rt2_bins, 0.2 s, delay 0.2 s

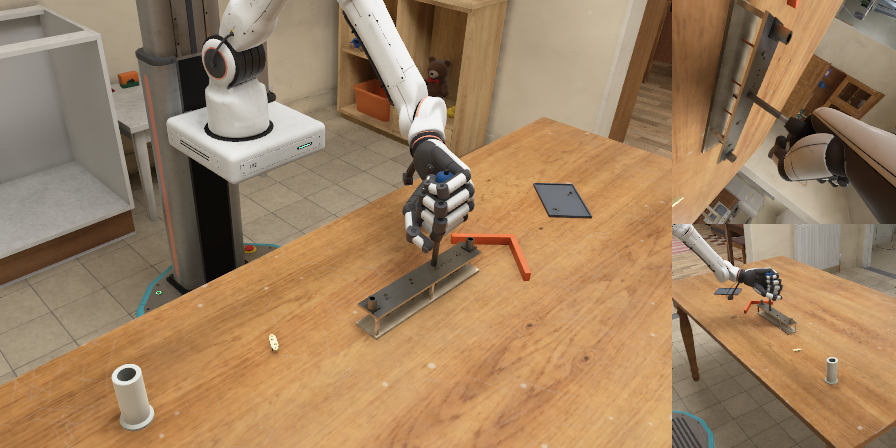R 721 -124 161, 16 -97 -19, 97 19 -16, 0, tips 49 92 146, 29 59 91, 8 55 93, -14 51 86, -31 49 81. Base. Camera 1228 -779 717, -60 58 -55, 69 73 1

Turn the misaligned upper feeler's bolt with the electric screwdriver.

0 132 129 129 128 129 137 255 128 128 128 128 128 128 128 128 128 128 128 128 128 128 128 128 128 128
